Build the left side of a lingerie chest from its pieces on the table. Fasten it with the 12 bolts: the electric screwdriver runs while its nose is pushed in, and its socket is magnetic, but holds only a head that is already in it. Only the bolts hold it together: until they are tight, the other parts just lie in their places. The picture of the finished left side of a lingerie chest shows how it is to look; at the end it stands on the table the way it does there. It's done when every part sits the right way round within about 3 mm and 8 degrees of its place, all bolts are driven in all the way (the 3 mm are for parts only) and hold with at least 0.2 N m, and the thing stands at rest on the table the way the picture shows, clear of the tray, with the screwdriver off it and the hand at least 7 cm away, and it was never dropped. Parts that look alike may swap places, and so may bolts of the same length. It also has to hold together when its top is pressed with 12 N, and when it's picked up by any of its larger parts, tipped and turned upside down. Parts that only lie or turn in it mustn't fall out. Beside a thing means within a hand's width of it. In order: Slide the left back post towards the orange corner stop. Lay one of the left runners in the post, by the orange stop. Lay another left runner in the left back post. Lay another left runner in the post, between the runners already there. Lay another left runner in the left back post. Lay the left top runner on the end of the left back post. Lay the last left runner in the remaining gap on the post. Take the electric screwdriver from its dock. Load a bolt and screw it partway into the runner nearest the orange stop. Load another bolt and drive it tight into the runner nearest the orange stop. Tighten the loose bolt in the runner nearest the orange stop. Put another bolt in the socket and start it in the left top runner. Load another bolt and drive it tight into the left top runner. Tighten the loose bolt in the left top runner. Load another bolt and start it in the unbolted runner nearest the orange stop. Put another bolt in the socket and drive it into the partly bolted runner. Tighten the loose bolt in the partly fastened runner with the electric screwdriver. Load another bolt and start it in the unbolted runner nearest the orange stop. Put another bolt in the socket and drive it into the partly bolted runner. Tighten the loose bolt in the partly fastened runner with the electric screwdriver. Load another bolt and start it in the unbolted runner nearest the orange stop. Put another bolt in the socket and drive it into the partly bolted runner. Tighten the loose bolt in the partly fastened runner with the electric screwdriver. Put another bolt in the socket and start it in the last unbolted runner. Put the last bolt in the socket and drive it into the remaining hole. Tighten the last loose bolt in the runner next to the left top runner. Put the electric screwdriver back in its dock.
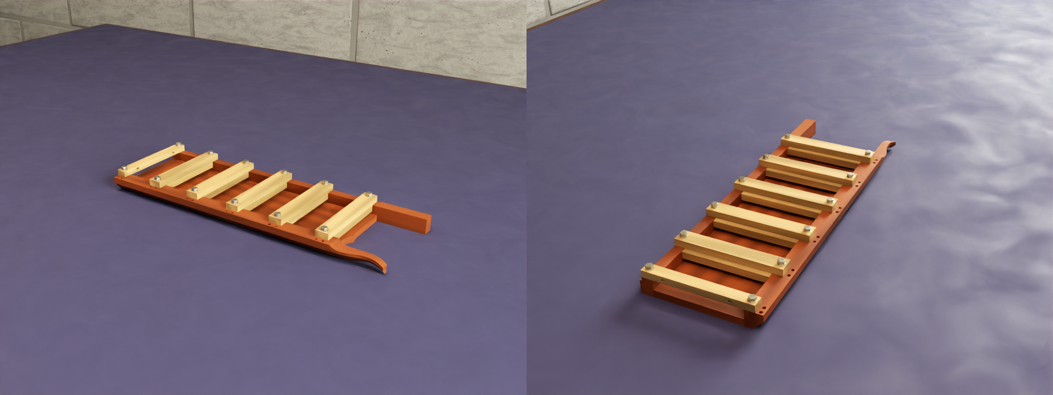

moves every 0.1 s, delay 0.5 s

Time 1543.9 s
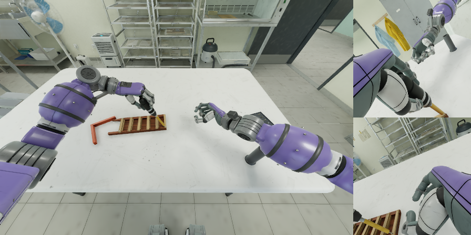C550 R519601339413548513515500599011t517528606i518566608m507543574r490540566e609569255 L468591343542591502410542490022t515475624i524438625m506439625r490457556e408573274 E500550

hold
Li498509497
hold
hold
hold
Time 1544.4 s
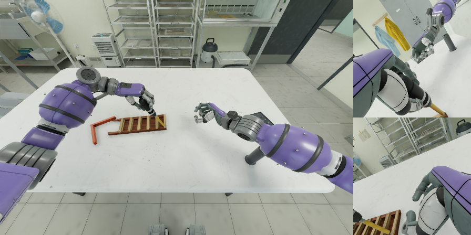C550 R519601339413548513515500599011t517528606i518566608m507543574r490540566e609569255 L468592343542591502410542490022t515476624i524438625m506439625r490457556e408573274 E500550

hold
hold
hold
hold
hold
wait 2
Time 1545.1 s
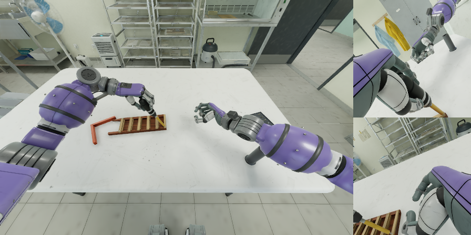C550 R519601339413548513515500599011t517528606i518566608m507543574r490540566e609569255 L468592343542591502410542490022t516476624i524438625m506439625r490457556e408573274 E500550

Lt501477494
hold
hold
hold
hold
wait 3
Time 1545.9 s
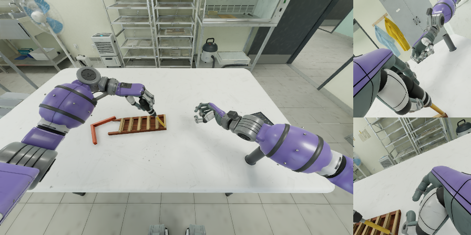C550 R519601339413548513515500599011t517528606i518566608m507543574r490540566e609569255 L468592343542591502410542490022t515475625i524438625m506439625r490457556e408573274 E500550

hold
hold
hold
hold
hold
hold
Lt502477493
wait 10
L500497501
L500495501
hold
hold
L499499500
hold
hold
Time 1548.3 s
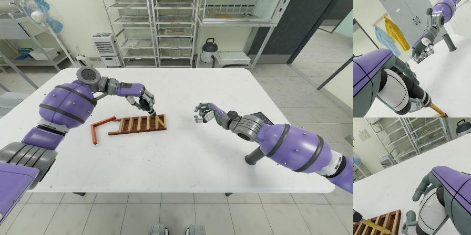C550 R519601339413548513515500599011t517528606i518566608m507543574r490540566e609569255 L468592344542591502410542490022t515475625i524438625m506439625r490457556e409573274 E500550

hold
hold
hold
hold
hold
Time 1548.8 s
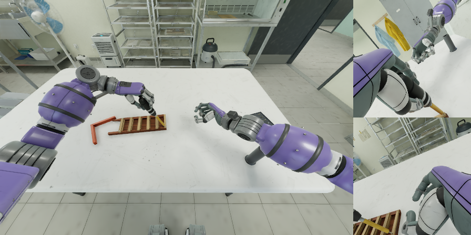C550 R519601339413548513515500599011t517528606i518566608m507543574r490540566e609569255 L468591344542591502410542490022t515475625i524438625m506439625r490457556e408573274 E500550

hold
hold
hold
hold
hold
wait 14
